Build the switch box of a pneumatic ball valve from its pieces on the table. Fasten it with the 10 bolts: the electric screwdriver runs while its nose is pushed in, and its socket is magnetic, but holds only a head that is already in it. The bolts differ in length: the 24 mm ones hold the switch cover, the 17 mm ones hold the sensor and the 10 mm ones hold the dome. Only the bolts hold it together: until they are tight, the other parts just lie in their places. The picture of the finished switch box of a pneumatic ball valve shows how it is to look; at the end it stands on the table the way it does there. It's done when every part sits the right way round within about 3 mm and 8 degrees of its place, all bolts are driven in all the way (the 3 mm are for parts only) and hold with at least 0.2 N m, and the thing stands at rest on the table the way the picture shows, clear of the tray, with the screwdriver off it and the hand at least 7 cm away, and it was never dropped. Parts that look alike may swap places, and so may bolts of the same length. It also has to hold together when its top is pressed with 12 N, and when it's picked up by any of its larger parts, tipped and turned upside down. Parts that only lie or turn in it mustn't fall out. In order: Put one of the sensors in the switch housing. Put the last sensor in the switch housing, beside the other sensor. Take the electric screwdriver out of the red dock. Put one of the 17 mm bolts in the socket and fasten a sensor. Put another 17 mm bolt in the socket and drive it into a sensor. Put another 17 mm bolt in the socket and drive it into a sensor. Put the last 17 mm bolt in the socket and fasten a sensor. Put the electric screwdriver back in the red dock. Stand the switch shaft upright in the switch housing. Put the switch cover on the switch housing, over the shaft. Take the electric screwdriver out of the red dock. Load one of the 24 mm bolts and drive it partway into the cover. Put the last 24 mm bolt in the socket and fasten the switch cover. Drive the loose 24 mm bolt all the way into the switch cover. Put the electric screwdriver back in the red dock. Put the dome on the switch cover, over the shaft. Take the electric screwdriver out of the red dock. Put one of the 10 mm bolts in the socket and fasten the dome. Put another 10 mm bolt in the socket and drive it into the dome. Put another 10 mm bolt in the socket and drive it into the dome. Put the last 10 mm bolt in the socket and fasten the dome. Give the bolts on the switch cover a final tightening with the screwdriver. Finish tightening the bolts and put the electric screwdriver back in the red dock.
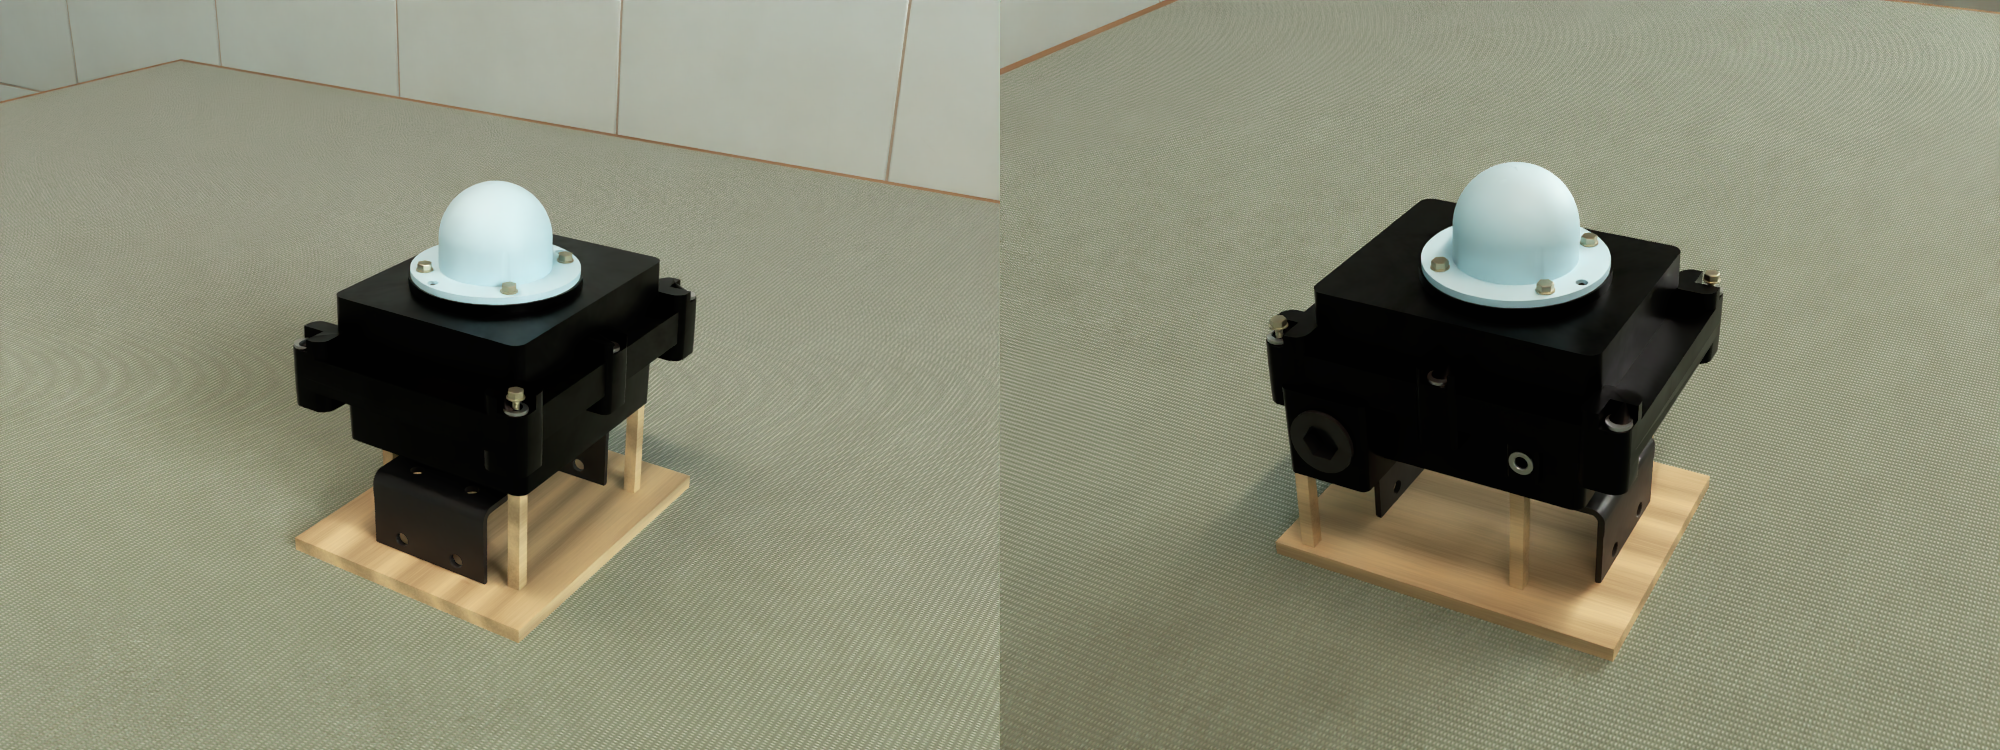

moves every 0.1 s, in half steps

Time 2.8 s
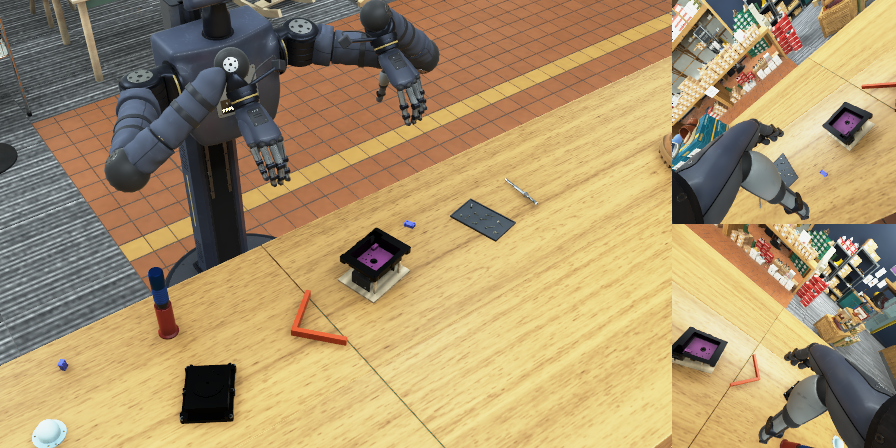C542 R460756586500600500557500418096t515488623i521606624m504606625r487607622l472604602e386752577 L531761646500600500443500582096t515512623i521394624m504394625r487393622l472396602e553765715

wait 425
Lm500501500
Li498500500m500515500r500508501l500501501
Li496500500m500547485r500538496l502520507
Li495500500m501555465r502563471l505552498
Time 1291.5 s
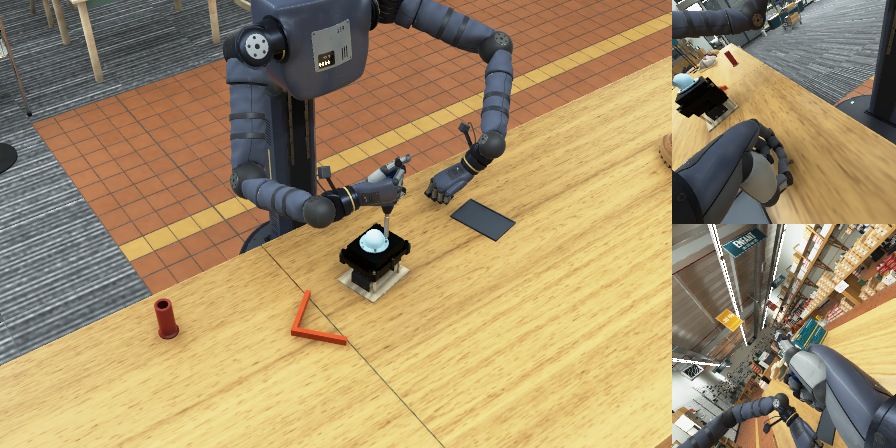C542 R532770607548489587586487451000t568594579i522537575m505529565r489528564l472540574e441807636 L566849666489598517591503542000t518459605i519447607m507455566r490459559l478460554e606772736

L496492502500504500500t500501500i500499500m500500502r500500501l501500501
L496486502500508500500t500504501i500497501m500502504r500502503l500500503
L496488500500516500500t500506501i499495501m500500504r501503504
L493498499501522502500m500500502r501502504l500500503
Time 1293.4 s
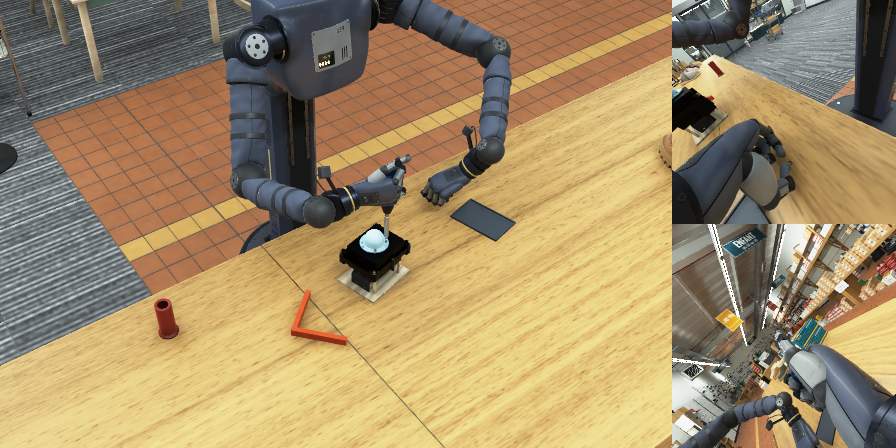C542 R532770607548489587586487451000t568594579i522537575m505529565r489528564l472540574e441807636 L565850666491598518596504528002t518465606i518441608m506457574r490460566l478461559e605773732

L501508497500498500500
L501514497500496500500
L499514498
L500512500
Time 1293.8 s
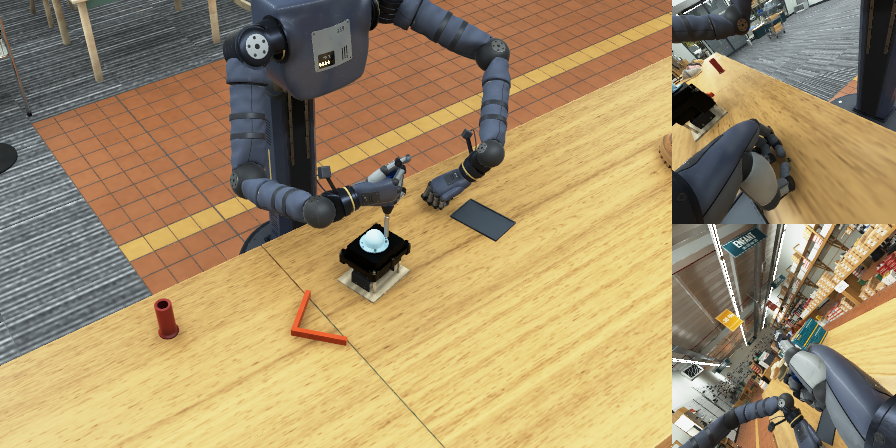C542 R532770607548489587586487451000t568594579i522537575m505529565r489528564l472540574e441807636 L566852666490598518595504530002t518465606i518441608m506457574r490460566l478461559e604774732

L500508500
hold
Lt499501501
Lt499498501i500502500
Lt499499500i500502499m500500499
Lt499498500i500503499m500500497r500500497l501500497
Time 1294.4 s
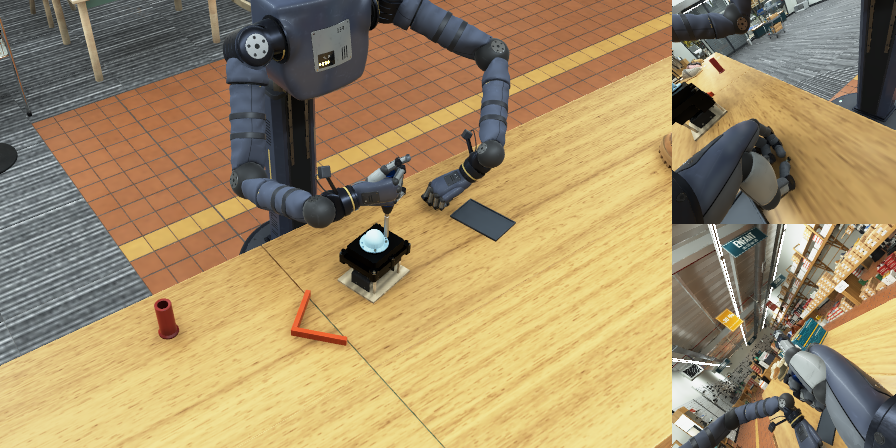C542 R532770607548489587586487451000t568594579i522537575m505529565r489528564l472540574e441807636 L566853665491598518595503530000t518464606i518442608m506457574r490460566l478461559e604775731

hold
Lt500498500m500500497r500500497
Li500501500m500500497r500500497l500500498
Lm500500497l500499498
Li500501499m500500497r500499498
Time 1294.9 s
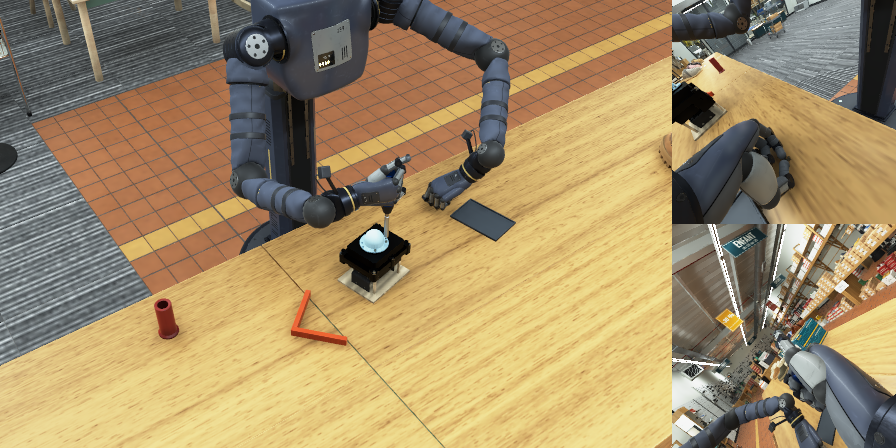C542 R532770607548489587586487451000t568594579i522537575m505529565r489528564l472540574e441807636 L566853665491598518595503530000t518462605i519444607m506457569r490460561l479460555e604775731

Lr499499498l500499498
L499502503t499499500i500501500m500499498
Lt500499500r500499499
hold
Li500501500
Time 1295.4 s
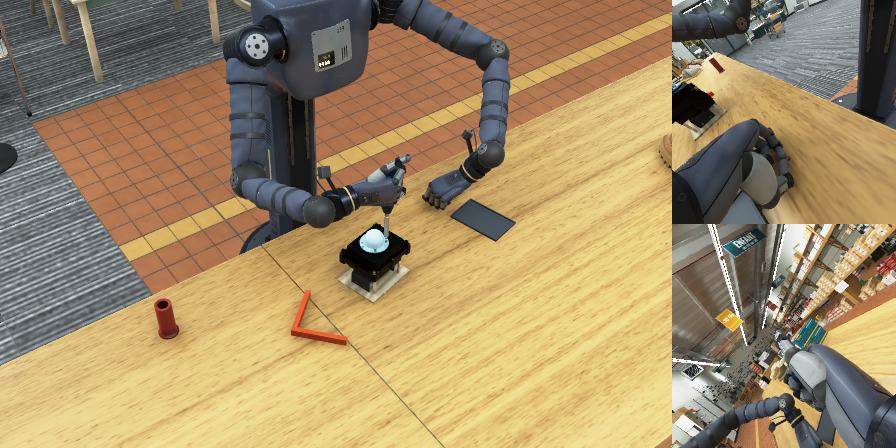C542 R532770607548489587586487451000t568594579i522537575m505529565r489528564l472540574e441807636 L566853666491598518595504530000t518461604i519445607m506456566r490458559l479460553e604775732

Lt500499501
hold
Li500501500
Lt500499500
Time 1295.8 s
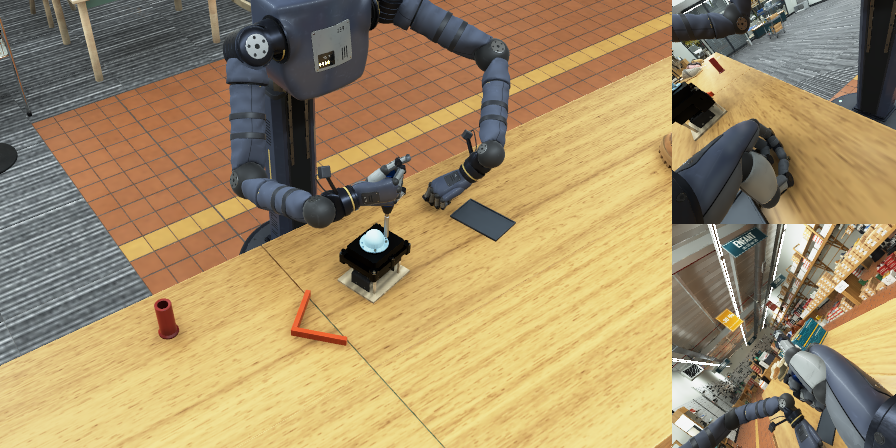C542 R532770607548489587586487451000t568594579i522537575m505529565r489528564l472540574e441807636 L566853666491598518595504530000t518460605i519446607m506456566r490458559l479460553e604775732

hold
Li500501500
Lt500499500
L498498501
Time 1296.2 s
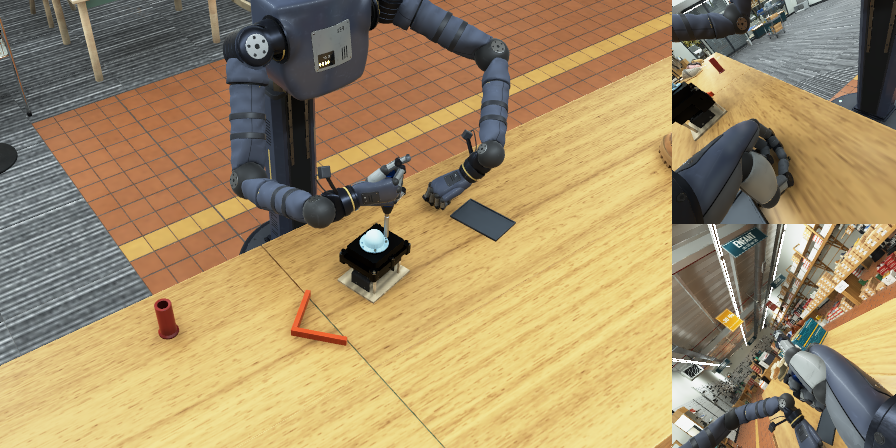C542 R532770607548489587586487451000t568594579i522537575m505529565r489528564l472540574e441807636 L566853666491598518595504530000t518460605i519446607m506456566r490458559l479460553e604775732

L496490502
L498484501i500502499
L501482502t500499500
L501482502
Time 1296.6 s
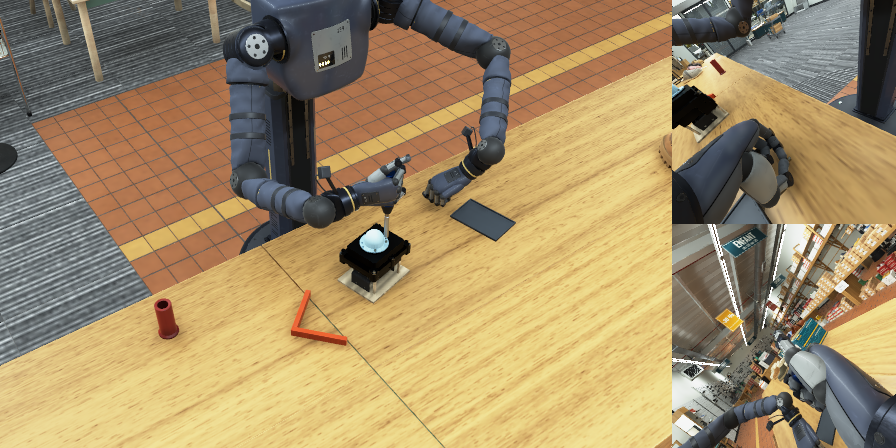C542 R532770607548489587586487451000t568594579i522537575m505529565r489528564l472540574e441807636 L566850666491598518595504530000t518460605i519447607m506456566r490458559l479460553e604774732

L501482502t500498500
L501484502
hold
hold
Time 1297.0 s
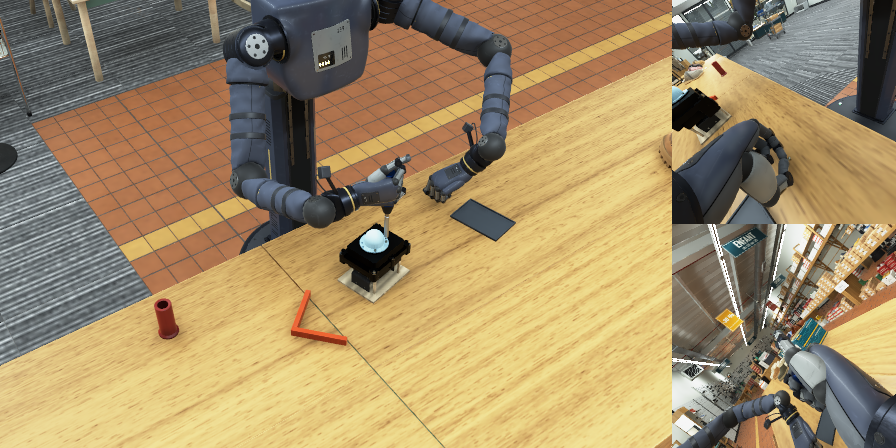C542 R532770607548489587586487451000t568594579i522537575m505529565r489528564l472540574e441807636 L566847666491598518595504530000t518460606i519447607m506456566r490458559l479460553e605772733

hold
Lt500498499
hold
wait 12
Li500502499
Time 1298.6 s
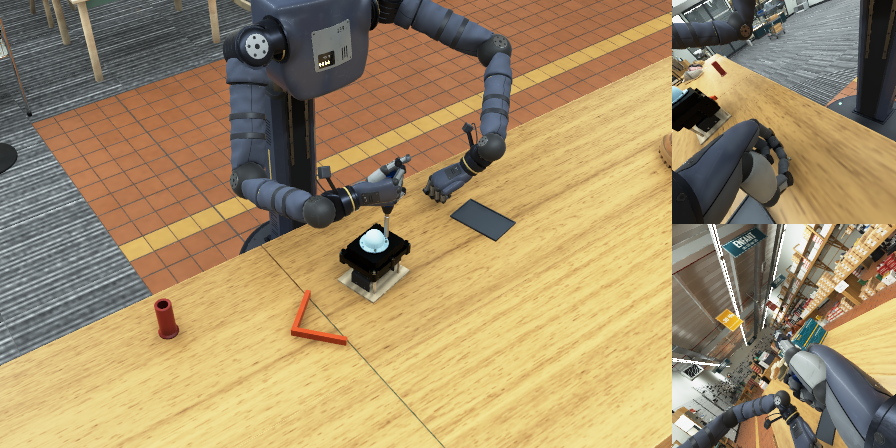C542 R532770607548489587586487451000t568594579i522537575m505529565r489528564l472540574e441807636 L566847666491598518595504530000t518460605i519446607m506456566r490458559l479460553e605772733

hold
hold
hold
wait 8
L511496510497498499500
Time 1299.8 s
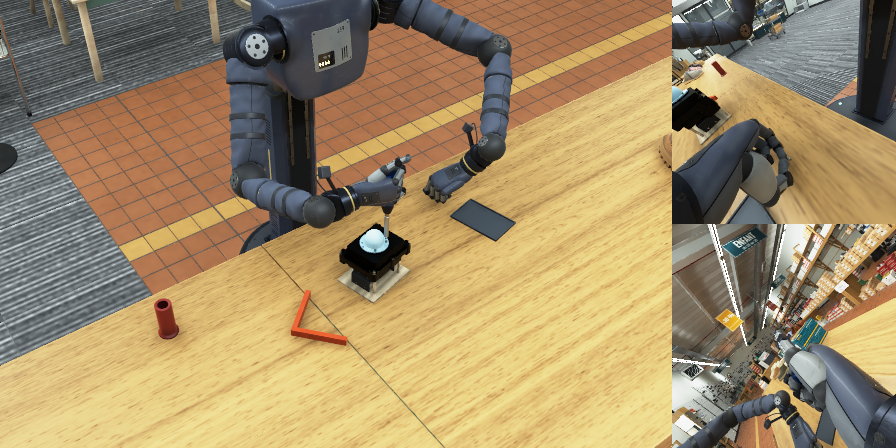C542 R532770607548489587586487451000t568594579i522537575m505529565r489528564l472540574e441807636 L566847666491598518595504530000t518460605i519446607m506456566r490458559l479460553e605772733

L530492521494494496500e517484536
L551488533487490495500
L567484544480486494500
L573494547479486492500
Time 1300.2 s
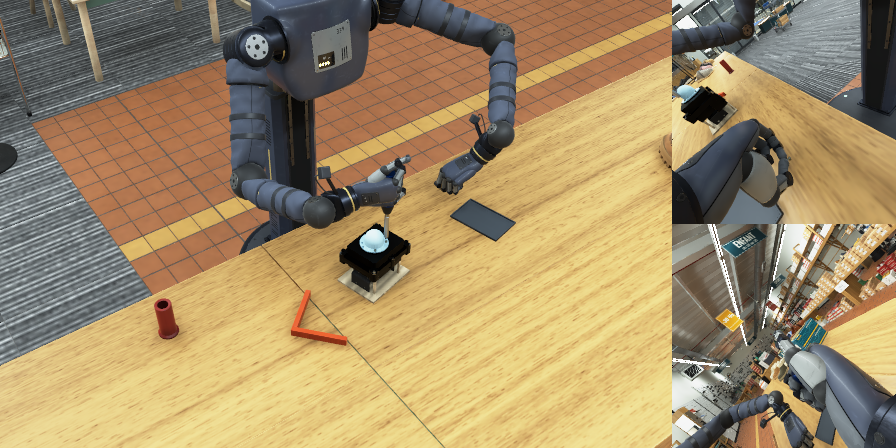C542 R532771607548489587586488451000t568594579i522537575m505529565r489528564l472540574e441808635 L576845672493599508593503537000t518460605i519446607m506456566r490458559l479460553e610769746

L571508542481486493500e512488576
L548522526488492494500
L519530511
L501524502
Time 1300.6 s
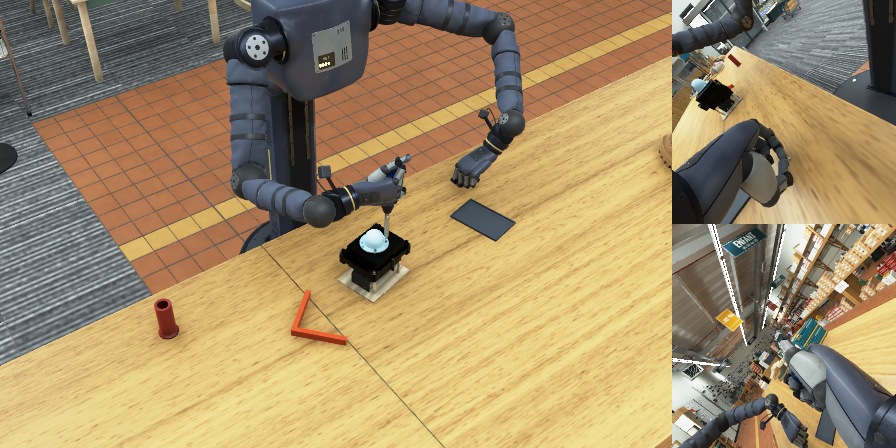C542 R532770607548489587586487451000t568594579i522537575m505529565r489528564l472540574e441808635 L586849678497600499591503542000t518460605i519446607m506456566r490458559l479460553e611769757

L498510501500498500500
hold
Li500502500
hold
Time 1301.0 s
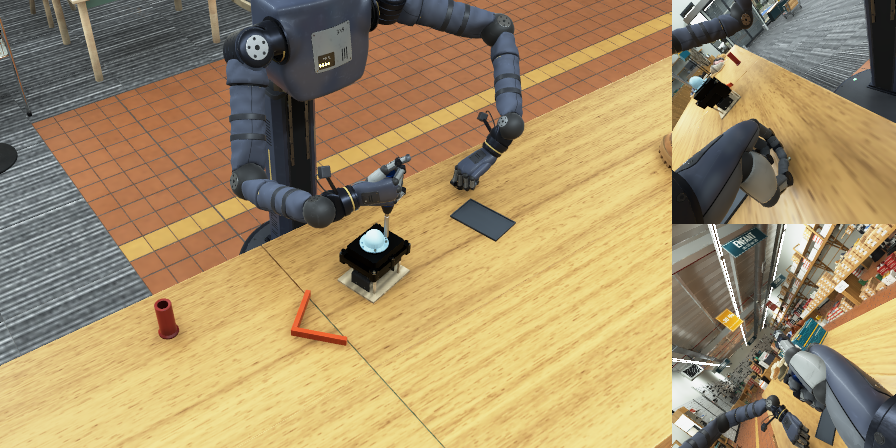C542 R532770607548489587586487451000t568594579i522537575m505529565r489528564l472540574e441808635 L586850678497600499590503543000t518460605i519447607m506456566r490458559l479460553e611769757

hold
Lt500497498
hold
L500502500
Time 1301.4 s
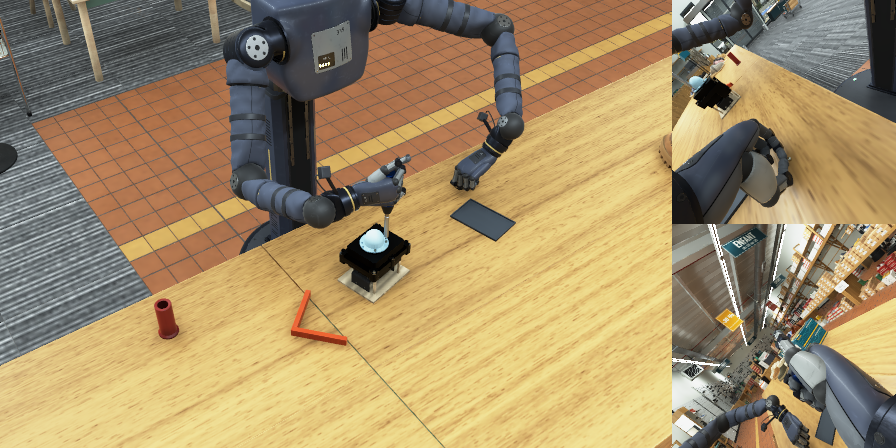C542 R532770607548489587586487451000t568594579i522537575m505529565r489528564l472540574e441808635 L586850678497600499590503543000t518459606i519447608m506456566r490458559l479460553e611769757

L501506502
L501510502
L503510501i501503499
L503508501t500498499i500501499
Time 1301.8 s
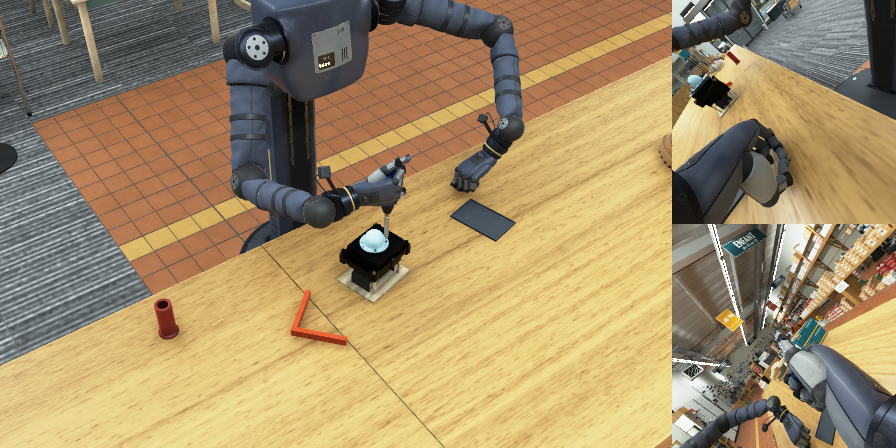C542 R532770607548489587586487451000t568594579i522537575m505529565r489528564l472540574e441808635 L587852678497600499590503543000t517459605i519447608m506456566r490458559l479460553e610770756

Lt500499500i500501500
Lt500502500i499498500
Lt500503500i499497500
hold
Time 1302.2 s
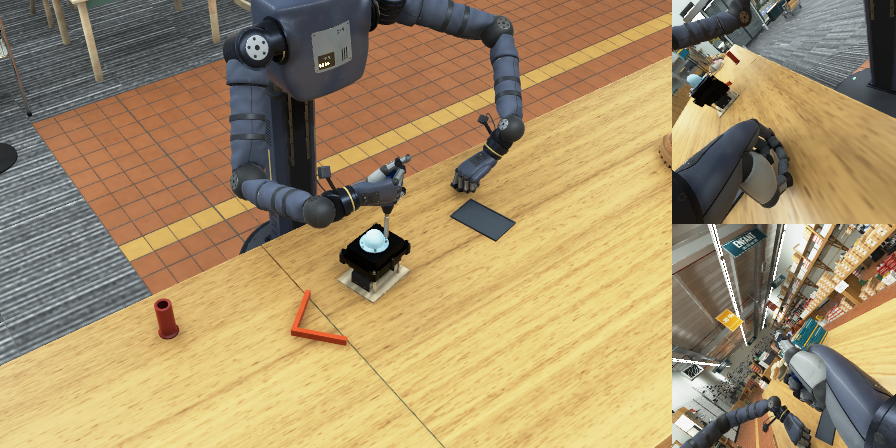C542 R532770607548489587586487451000t568594579i522537575m505529565r489528564l472540574e441808635 L587852678497600499590503543000t517461605i519446608m506456566r490458559l479460553e610770756

Lt500501500i500498500
L498500501i500499501
hold
hold
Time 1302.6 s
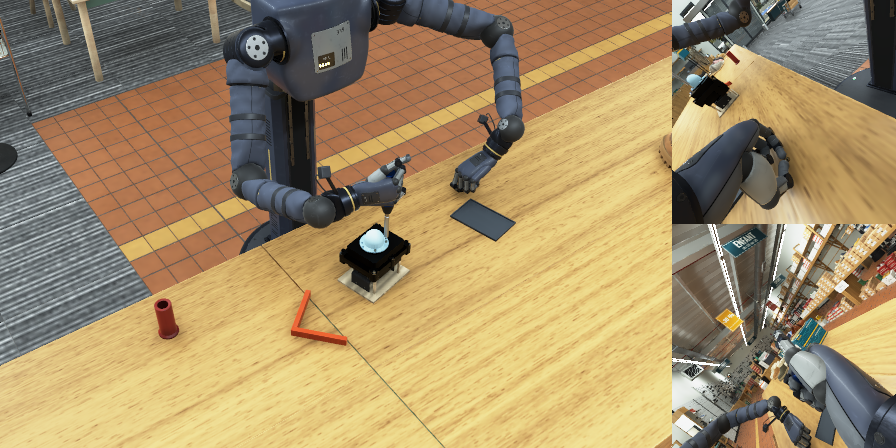C542 R532770607548489587586487451000t568594579i522537575m505529565r489528564l472540574e441808635 L587852678497600499590503543000t517462605i519444608m506456566r490458559l479460553e610770756

hold
Lt500502500i499496501
hold
Li499495501
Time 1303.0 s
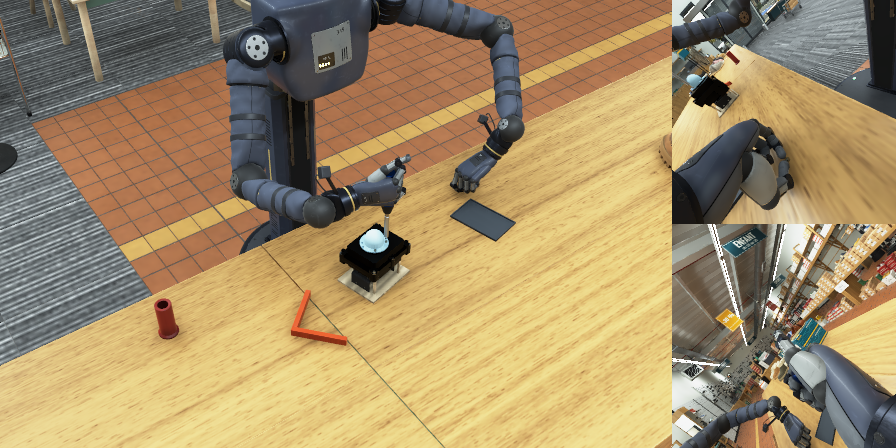C542 R532770607548489587586487451000t568594579i522537575m505529565r489528564l472540574e441808635 L587852678497600499590503543000t517463605i518443608m506456566r490458559l479460553e610770756

hold
L500496500
L500486500
L500482500m500500501r500500501l500500501
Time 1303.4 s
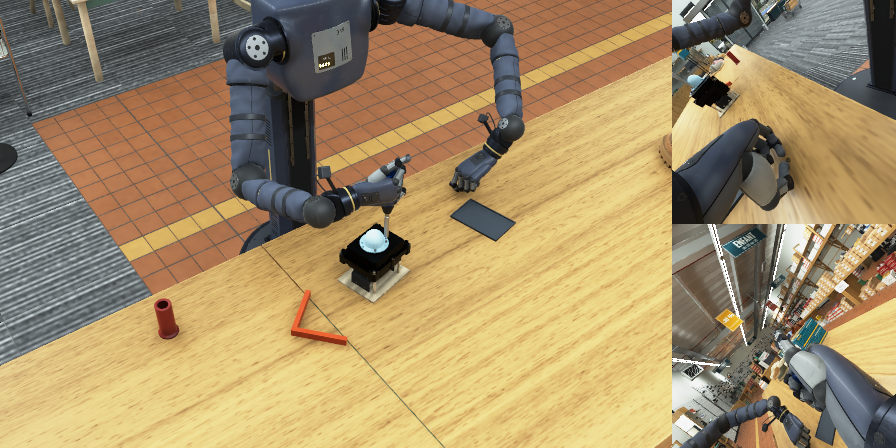C542 R532771607548489587586487451000t568594579i522537575m505529565r489528564l472540574e441808635 L587851678497600499590503543001t517464605i518439609m506456566r490458559l479460553e610770757

L500488500t500501501i500501500m500501504r500502503l500500502
Li500501499m500500506r500501505
Lm500500505r500501505
Li500501499m500501503l500500502
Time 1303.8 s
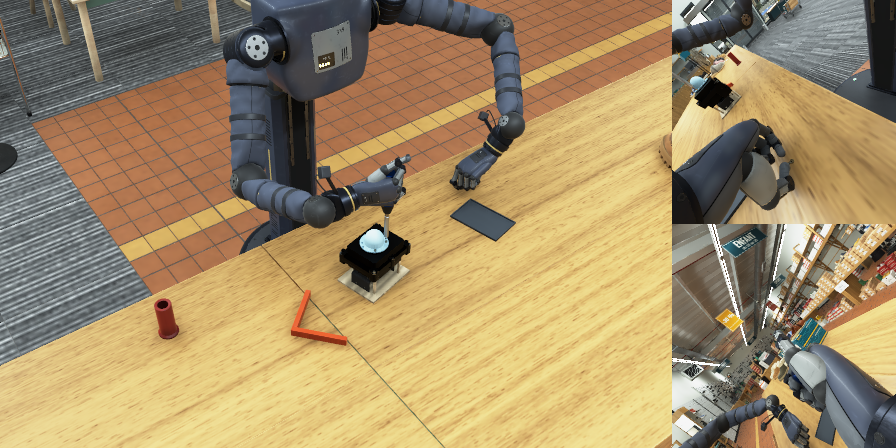C542 R532770607548489587586487451000t568594579i522537575m505529565r489528564l472540574e441808635 L587850678497600499590503543002t517465606i518440608m506456571r490460564l478460555e611769757

Lm500500502
Lm500500502r500500501
Ll500500502
hold
Ll501501502
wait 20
L500500500501502502500
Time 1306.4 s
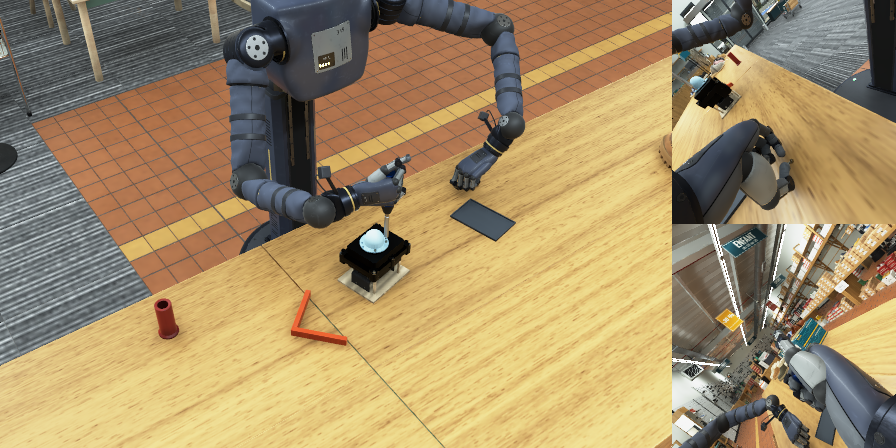C542 R532770607548489587586487451000t568594579i522537575m505529565r489528564l472540574e441808635 L587850678497600499590503543002t517465606i518440608m506457574r491460566l479461559e611769757

L500500500503506501500
L498500501505508502500
L498500501505508502500
L500500500505506502500
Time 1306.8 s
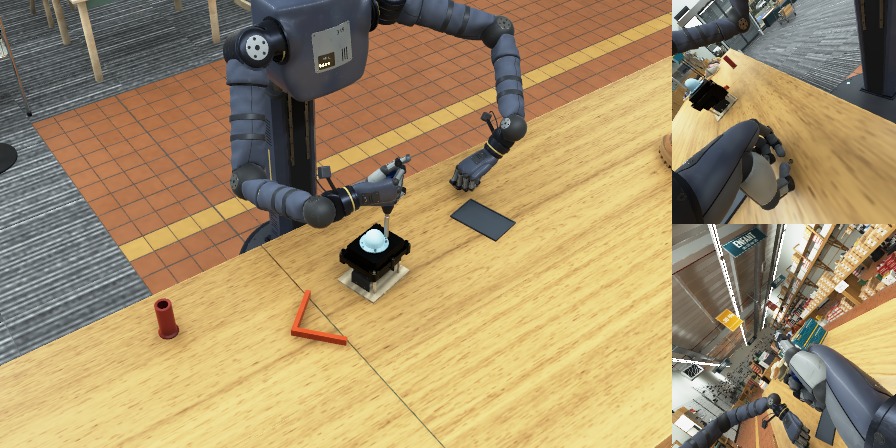C542 R532770607548489587586487451000t568594579i522537575m505529565r489528564l472540574e441808635 L587850678496600502592503538002t517465606i518440608m506457574r491460566l479461559e610770754

L501500502505508502500
L498502501505508502500
L499502498505508502500
L500500500507506501500
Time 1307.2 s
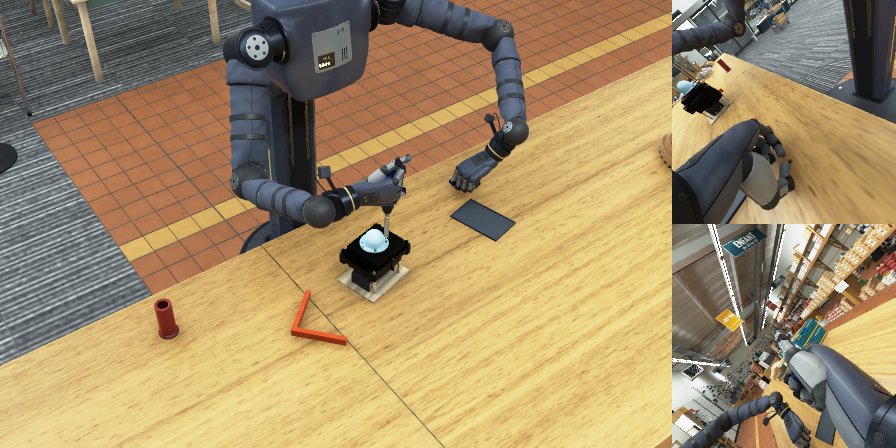C542 R532770607548489587586487451000t568594579i522537575m505529565r489528564l472540574e441808635 L587850678494600506594503533002t517465606i518440608m506457574r491460566l479461559e610771751

L500500500507506501500
L500500500505508502500
L500500500505508502500
L499500498505508502500
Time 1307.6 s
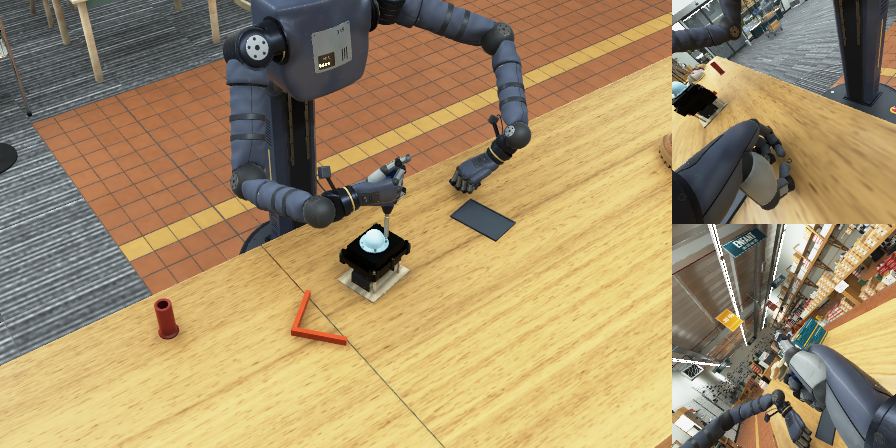C542 R532770607548489587586487451000t568594579i522537575m505529565r489528564l472540574e441808635 L587850679493599511596503528002t517465606i518440608m506457574r491460566l479461559e609771747

L500500500505508502500
L500500500505506502500
L500500500505506502500
L499500503505508502500
